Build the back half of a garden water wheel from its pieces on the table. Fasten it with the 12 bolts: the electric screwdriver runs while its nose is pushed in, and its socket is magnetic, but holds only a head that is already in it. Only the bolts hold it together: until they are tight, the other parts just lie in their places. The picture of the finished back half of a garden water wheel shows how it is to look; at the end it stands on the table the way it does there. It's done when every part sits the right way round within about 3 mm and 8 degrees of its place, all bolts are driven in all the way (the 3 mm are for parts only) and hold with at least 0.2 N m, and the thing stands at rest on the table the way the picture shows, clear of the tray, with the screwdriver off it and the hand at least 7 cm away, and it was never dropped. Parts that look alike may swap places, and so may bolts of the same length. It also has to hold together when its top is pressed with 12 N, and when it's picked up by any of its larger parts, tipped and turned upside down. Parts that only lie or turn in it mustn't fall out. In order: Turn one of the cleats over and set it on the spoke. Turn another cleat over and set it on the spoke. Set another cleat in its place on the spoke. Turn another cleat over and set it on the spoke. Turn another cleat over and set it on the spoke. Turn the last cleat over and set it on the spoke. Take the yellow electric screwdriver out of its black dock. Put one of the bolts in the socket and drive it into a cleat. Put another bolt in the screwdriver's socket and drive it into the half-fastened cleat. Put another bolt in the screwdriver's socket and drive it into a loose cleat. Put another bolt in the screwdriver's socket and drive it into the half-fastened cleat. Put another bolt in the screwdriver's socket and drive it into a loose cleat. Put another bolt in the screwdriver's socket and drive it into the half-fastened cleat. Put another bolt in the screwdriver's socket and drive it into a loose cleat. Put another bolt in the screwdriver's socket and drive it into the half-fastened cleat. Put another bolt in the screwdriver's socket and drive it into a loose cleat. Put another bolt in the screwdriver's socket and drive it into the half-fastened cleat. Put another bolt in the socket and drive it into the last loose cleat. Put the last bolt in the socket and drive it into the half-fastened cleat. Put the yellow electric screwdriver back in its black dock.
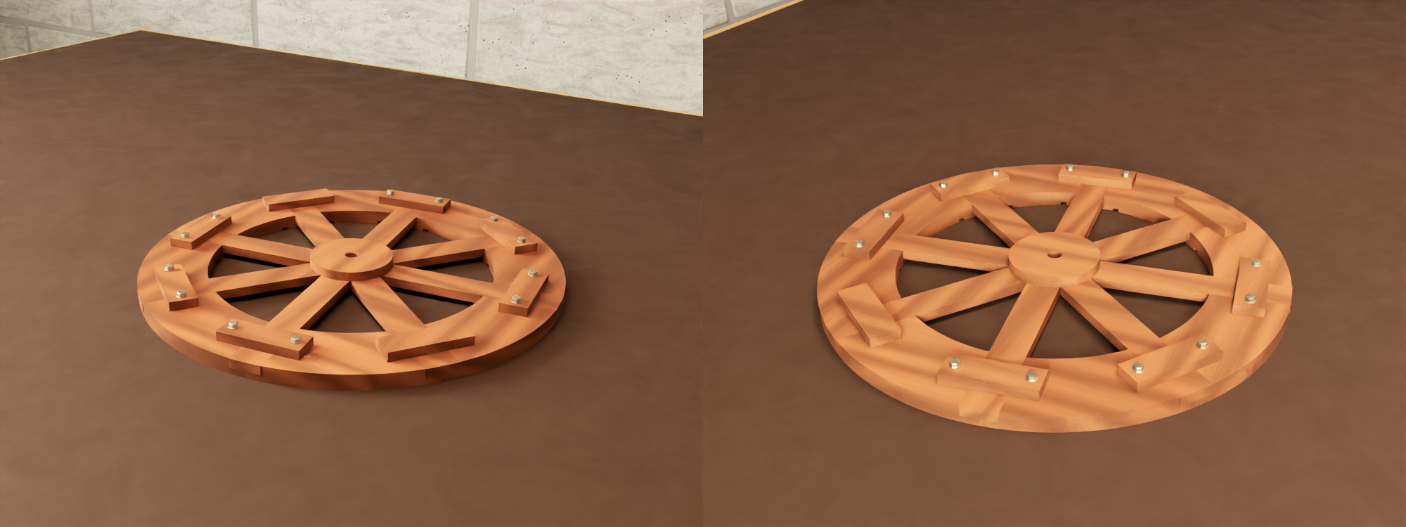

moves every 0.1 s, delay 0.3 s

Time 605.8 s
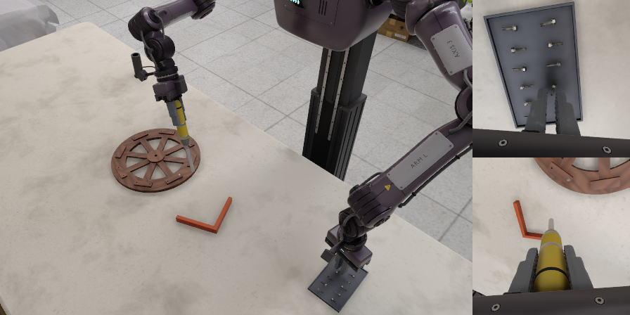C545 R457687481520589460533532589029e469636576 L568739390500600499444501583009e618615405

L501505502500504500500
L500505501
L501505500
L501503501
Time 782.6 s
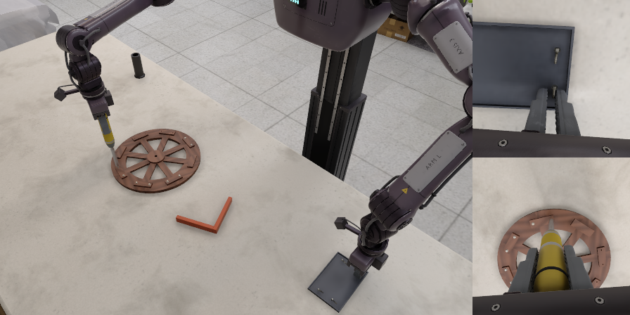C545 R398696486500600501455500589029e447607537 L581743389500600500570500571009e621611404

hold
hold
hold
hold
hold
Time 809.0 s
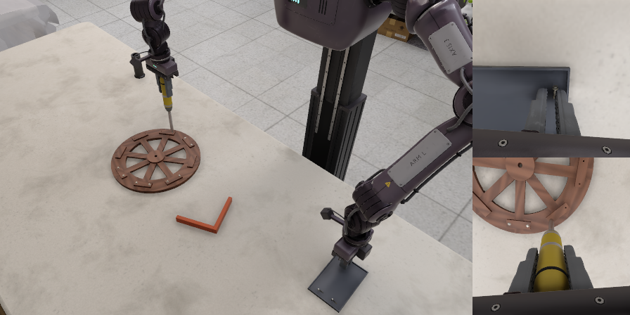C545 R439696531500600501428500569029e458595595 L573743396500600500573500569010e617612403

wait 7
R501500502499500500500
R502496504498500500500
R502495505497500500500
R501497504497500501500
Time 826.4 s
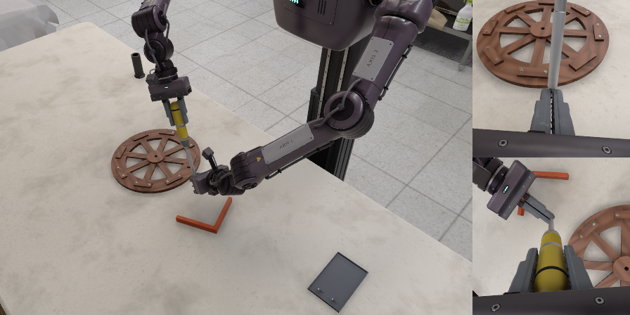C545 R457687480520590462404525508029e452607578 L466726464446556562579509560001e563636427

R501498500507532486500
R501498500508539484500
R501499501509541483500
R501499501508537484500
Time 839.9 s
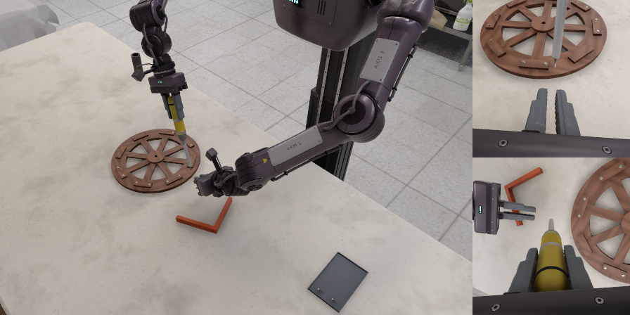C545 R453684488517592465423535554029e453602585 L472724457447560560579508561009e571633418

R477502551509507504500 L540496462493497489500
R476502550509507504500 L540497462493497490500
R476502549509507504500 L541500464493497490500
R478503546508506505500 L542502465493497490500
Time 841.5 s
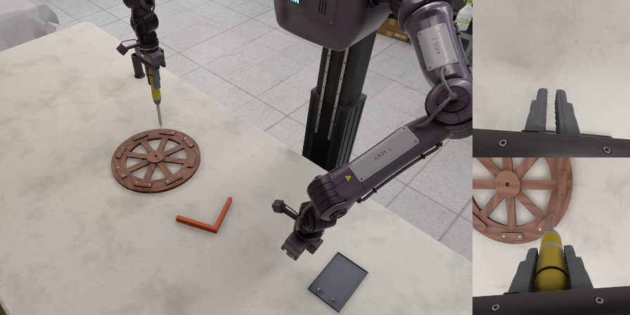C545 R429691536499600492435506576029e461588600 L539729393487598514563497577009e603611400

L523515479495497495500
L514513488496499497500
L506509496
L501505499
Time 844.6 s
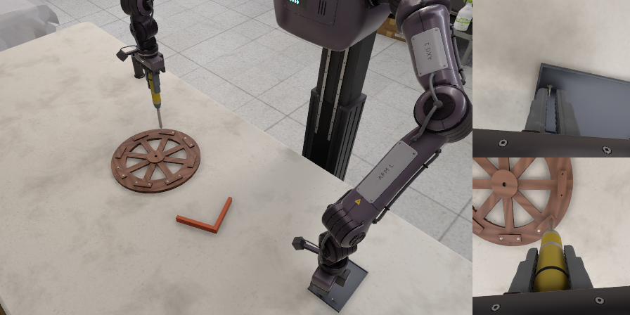C545 R429695534500600495435503576029e459592597 L555742376500600500557500582009e599617402

R500499497502500500500
R500500498
R501500498501500500500e495504492
R501501498502500500500
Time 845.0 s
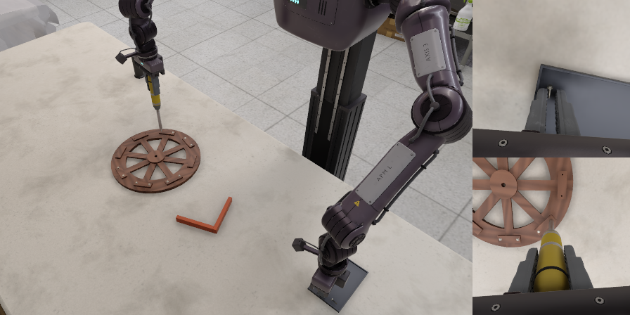C545 R428695533500600498435501576029e458595595 L555743376500600500557500582009e599617402

hold
hold
hold
hold
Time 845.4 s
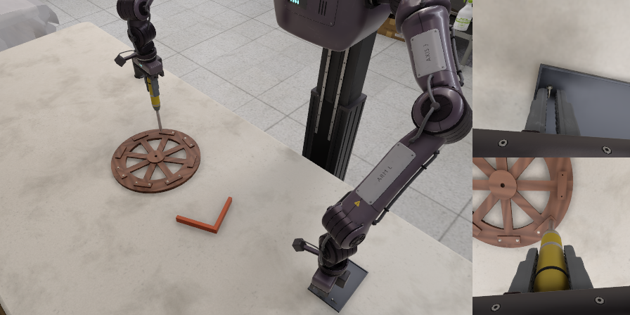C545 R428696532500600501435500576029e457596593 L555743376500600500557500582009e599618402

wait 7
R502498503498500500500
R502496506497500501500
R502496506497500501500
R502497504 L502499501
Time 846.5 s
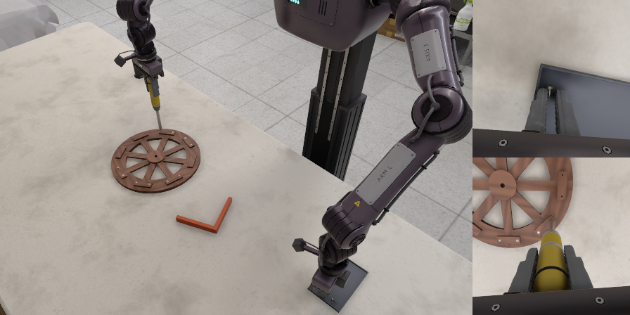C545 R428696532500600500435500576029e457595594 L555743376500600500557500582009e599618402

R502499501
R501500498501500500500
R500500498502500500500
R500500498502500500500
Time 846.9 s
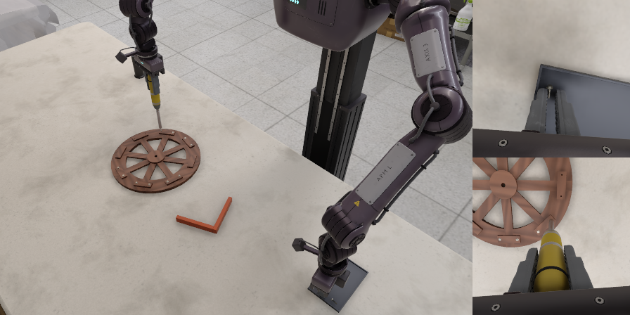C545 R428695534500600497435502576029e458593596 L555743376500600500557500582009e599617402

R501501497
R502502497501500500500
hold
hold
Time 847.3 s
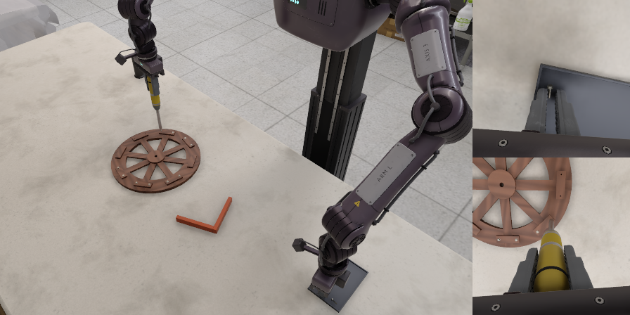C545 R428696533500600500435500576029e457595594 L555743376500600500557500582009e599617402

R501501501500500499500
hold
hold
hold
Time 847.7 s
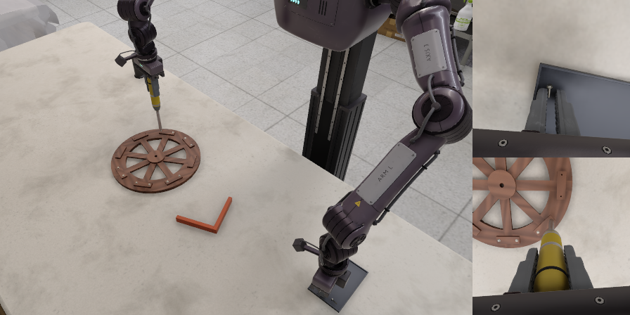C545 R428696532500600501435499576029e457596593 L555743376500600500557500582009e599618402

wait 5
R502499503498500500500
R502496505497500500500
R502497506497500500500
R501498504498500501500
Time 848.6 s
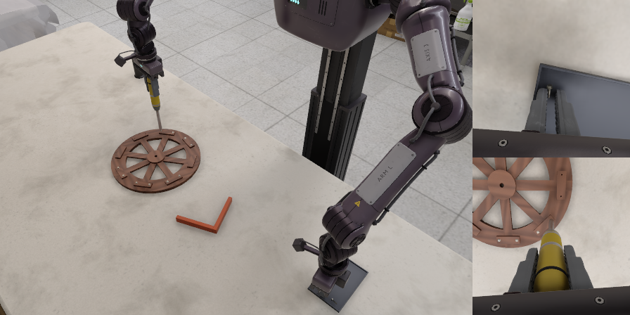C545 R428696532500600500435500576029e457595594 L555743376500600500557500582009e599618402

R502499501
R501499498501500500500
R501499497502500499500
R501500497502500500500
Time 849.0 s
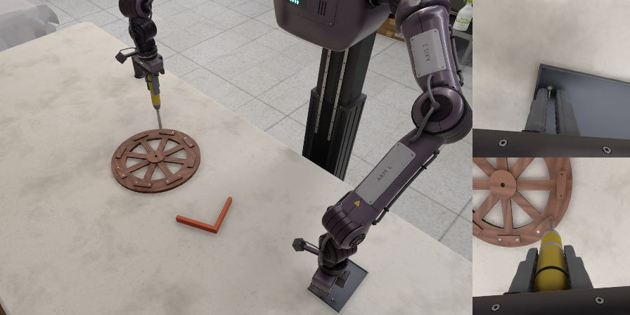C545 R428695534499600497435502576029e458593596 L555743376500600500557500582009e599617402

R501501497502500500500
R501501498
R501500499
hold
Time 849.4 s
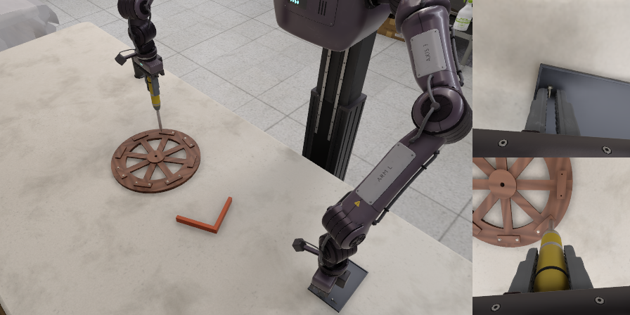C545 R428696533500600499435501576029e457595594 L555743376500600500557500582009e599618402

hold
hold
hold
hold
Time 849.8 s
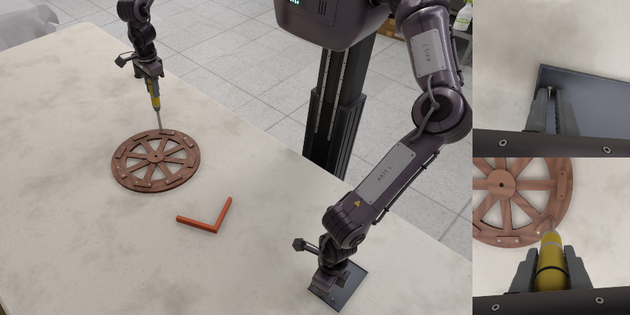C545 R428697532500600500435500576029e457596593 L555743376500600500557500582009e599617402

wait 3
L501500500500500500491
R501500500
R501503500
R502504500
R502503501
R502504501
R502505501
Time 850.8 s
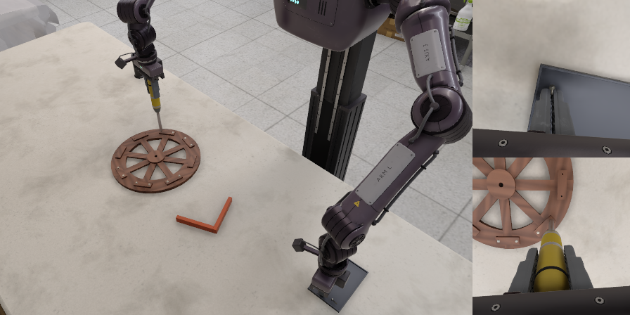C545 R428698532500600501435500576029e456597592 L555743376500600500557500582002e599618402

R501505500
hold
R501504500
hold
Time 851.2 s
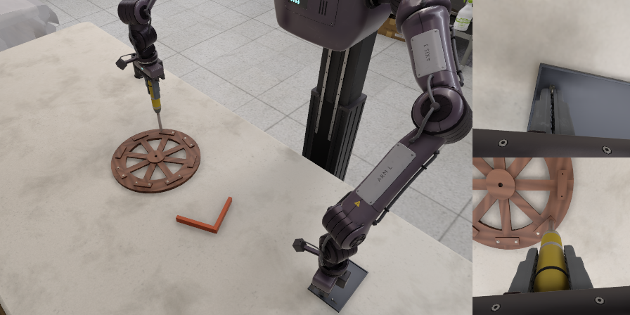C545 R428699532500600501435500576029e456597592 L555743376500600500557500582001e598618402

hold
hold
L500497500
L500495500
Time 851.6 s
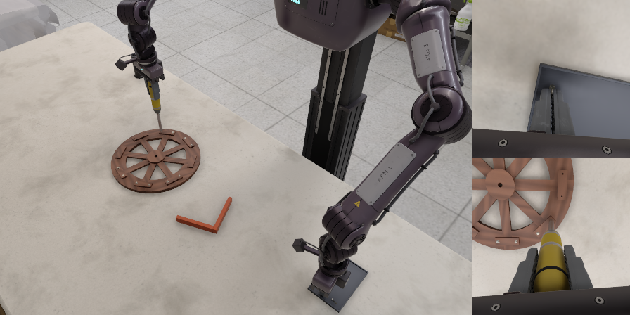C545 R428699532500600501435500576029e456597592 L555743376500600500557500582001e598618402

L500491500
R502504501 L499487500
L500487500
L501490501
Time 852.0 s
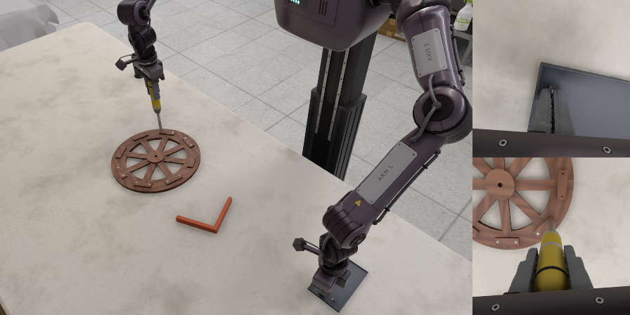C545 R428699532500600501435500576029e456597592 L555741376500600500557500582001e599617402

L501494502
hold
hold
hold
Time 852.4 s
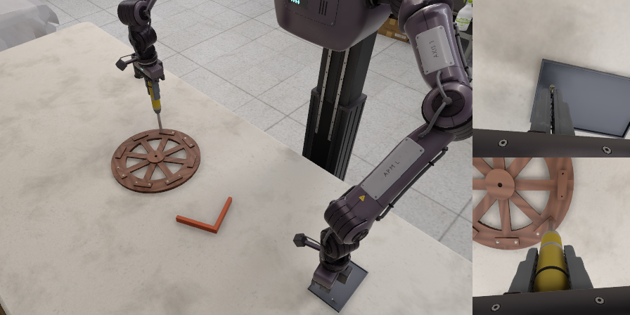C545 R428699532500600501435500576029e456597592 L555737376500600500557500582001e602614401

hold
R501504500
hold
hold
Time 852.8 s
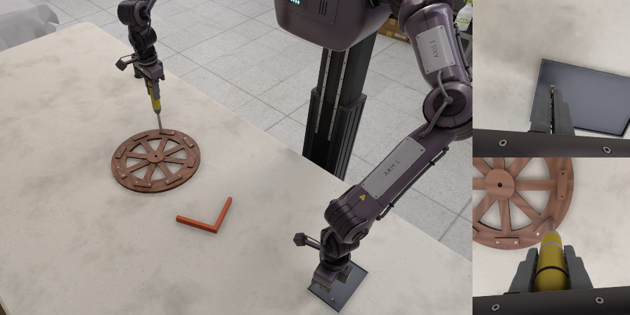C545 R428699532500600501435500576029e456597592 L555737376500600500557500582001e602614401

R502504500
hold
R502504500
hold
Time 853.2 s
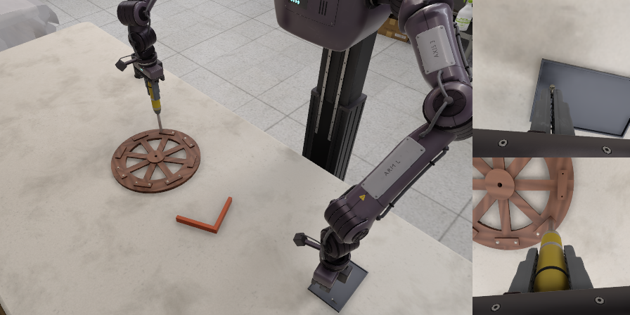C545 R428699532500600501435499576029e456598592 L555737376500600500557500582001e602614401

hold
R501505500
hold
hold
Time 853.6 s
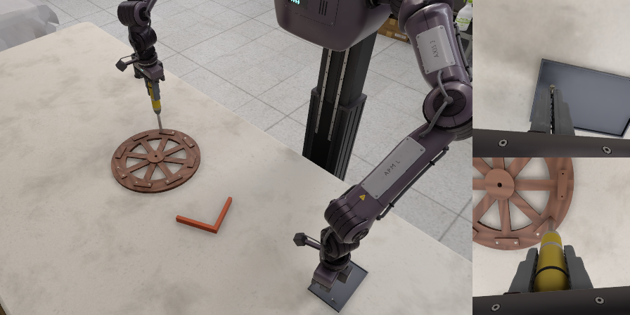C545 R428700532500600501435499576029e456598592 L555737376500600500557500582001e602614401

hold
hold
hold
hold
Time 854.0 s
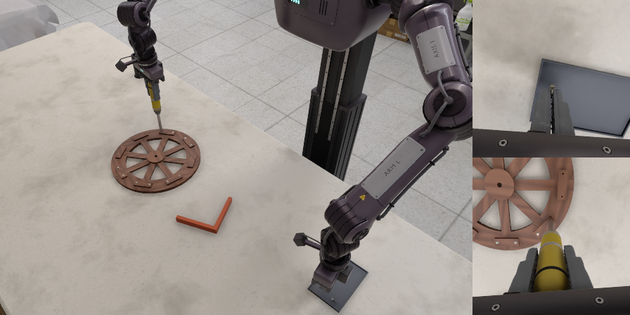C545 R428700532500600501435499576029e456598591 L555737376500600500557500582001e602614401

R501504501
hold
R501505501
hold
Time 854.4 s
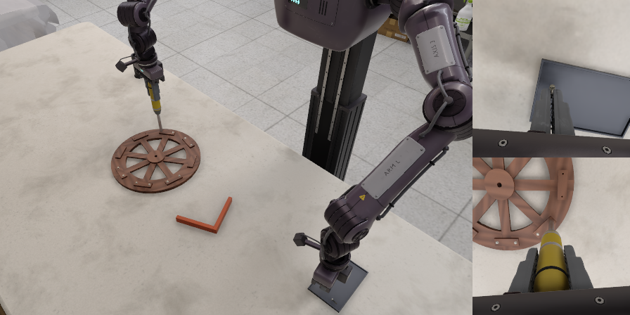C545 R428700532500600501435499576029e456598591 L555737376500600500557500582001e602614401

hold
hold
hold
hold
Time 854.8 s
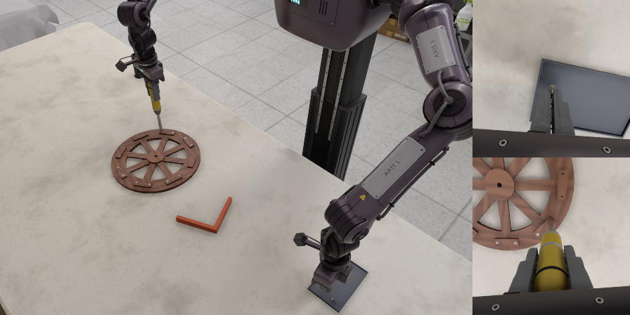C545 R428700532500600501435500576029e456598592 L555737376500600500557500582001e602614401

hold
hold
hold
hold
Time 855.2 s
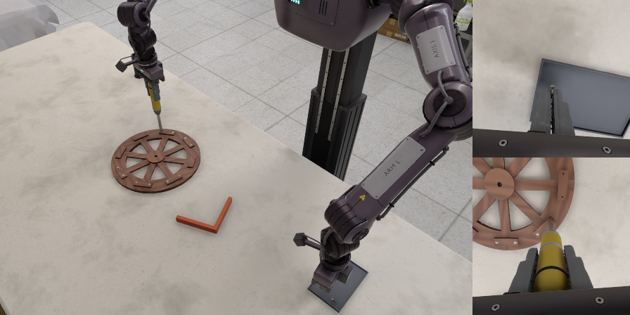C545 R428700532500600501435500576029e456598591 L555737376500600500557500582001e602614401

hold
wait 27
R499503503498500499500 L498499502
R495500509495500497500 L494497506501501501500e495497499
R491499514492500494500 L487494514503502503500
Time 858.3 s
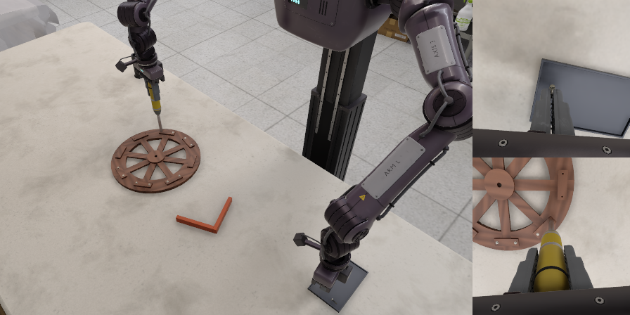C545 R428700532500600501435500576029e456598592 L555737376500600500557500582001e602614401

R489502517490500492500 L478491524505503505500
R488505518489500492500 L471490532507503507500
R488507518489500491500 L465488537509504508500
R488508517490500491500 L462488540509504509500
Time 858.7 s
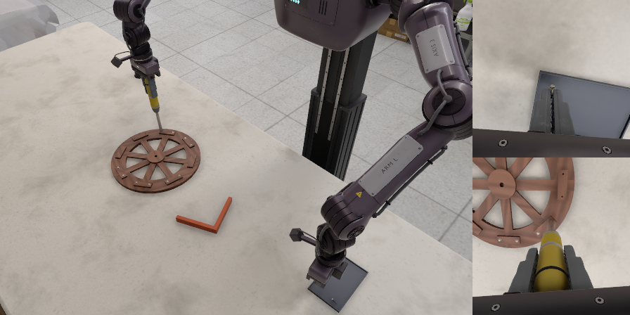C545 R424700537510599489436515575029e458595595 L549735381496600504560499580001e601613401

R489508516490500491500 L460489539509504509500
R491503514491500493500 L461491538509504509500e486504502
R496496509494500496500 L462492540509505509500
R501490502497500498500 L463492541508505510500
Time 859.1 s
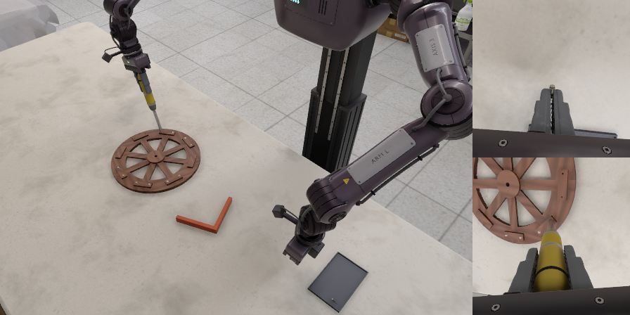C545 R418702544525592471440538570029e457597593 L532730398484597518564497576001e599614401

R507489495 L464491541508504510500
R513489485499500500500 L463489540509504510500
R519487474499501501500 L462491539509504510500
R522484465 L461494538508504511500e479512508
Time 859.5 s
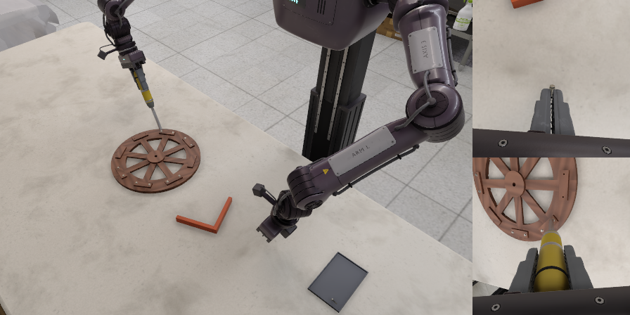C545 R417700545529589466442545568029e457597593 L515726416472591531570497571001e594617402

R524483459499500501500 L461496538508503511500
R525483457498500502500 L462496538507503510500
R525484459 L463498539507503511500
R527484461499501501500 L464501541508503511500
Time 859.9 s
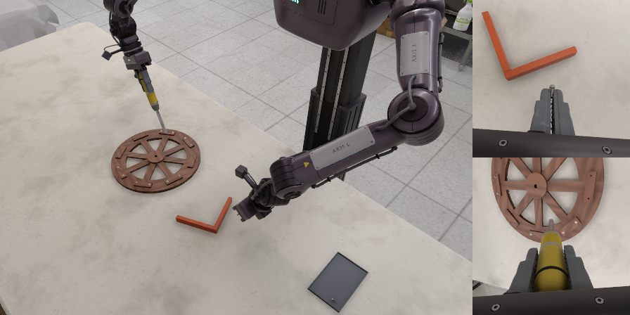C545 R425695533528590465442544568029e458594595 L499724431463582543574499567001e588621405

R530484460499501502500 L462502540507503511500
R532484458498500502500 L462502538507503511500
R530485457498500501500 L466503536506503510500
R528487458499500501500 L472502530505502508500
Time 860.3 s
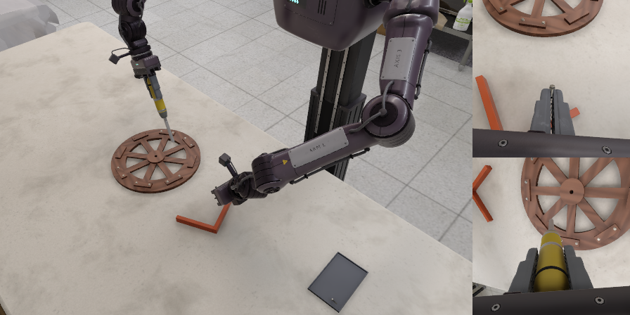C545 R436689515525590464441543568029e458594596 L482723448453570554577503563001e579628412

R527487458498500501500e490515480 L481501520504501506500
R526488461498500502500 L490500510502500504500
R523491466499501502500
R519497474
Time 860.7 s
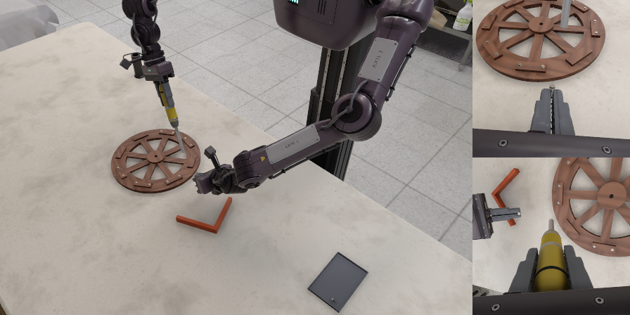C545 R449683494522590462440543568029e455599589 L467725463446557562579508561001e565636425

R512504484 L502499500
R505507492
R502506497
R502503499
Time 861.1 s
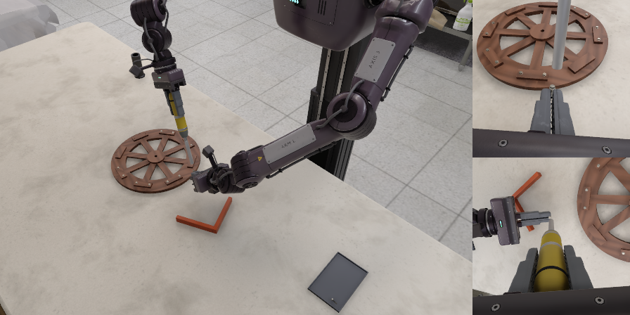C545 R457682482520590461440543568029e452605582 L466725464445556562579509561001e564636426

hold
R502499500500500501500
hold
hold
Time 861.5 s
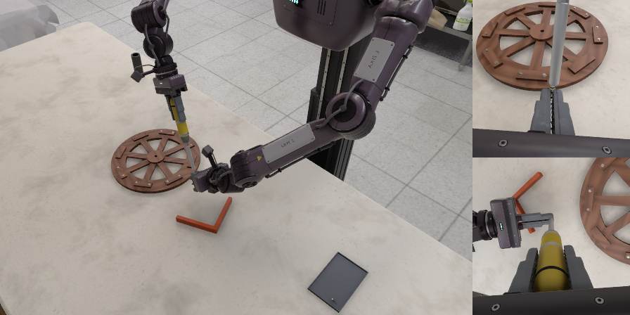C545 R457684481520590461440543568029e452606581 L465725465445556562579509561001e564636426

R501498501
hold
hold
L502498500
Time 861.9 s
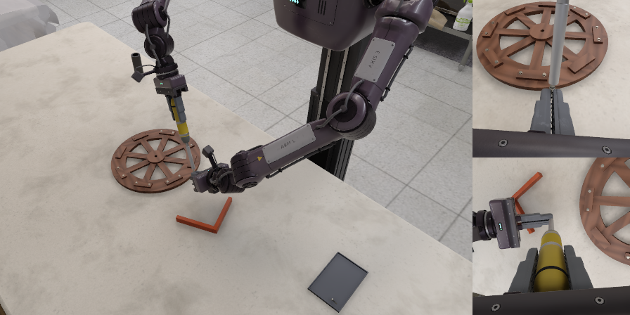C545 R457684481520590461440542568029e452607581 L466725464445556562579509561001e564636426

hold
hold
hold
hold
hold
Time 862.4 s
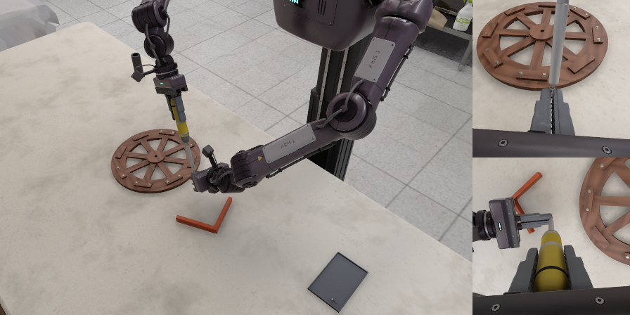C545 R457684481520590461440542568029e452606581 L466725464445556562579509561001e564636426

hold
R501499500
R501500500
R502500500
R502501500
R502501499499494503500
R501500499497484507500
R502499499494474511500
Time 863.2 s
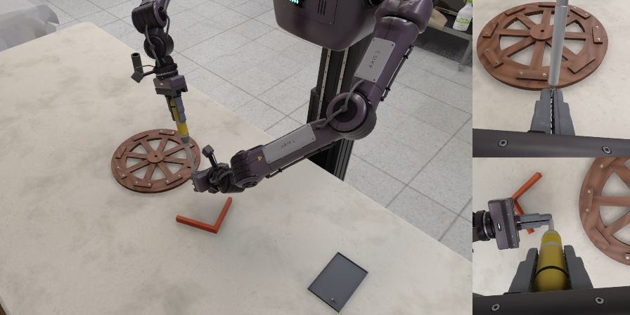C545 R457685481520590461440542568029e452607580 L466725464445556562579509561001e564636426

R503499500492464515500
R503499500491459518500
R502499500490457519500e497495497
R503500500491461517500
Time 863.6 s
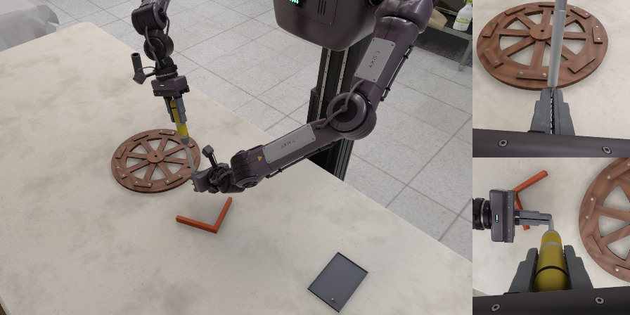C545 R457685481520590462418537544029e452607580 L466725464445556562579509561001e564636426

R503500500493469514500
R502500499497489505500
R501500499504518492500
R501501499508538484500
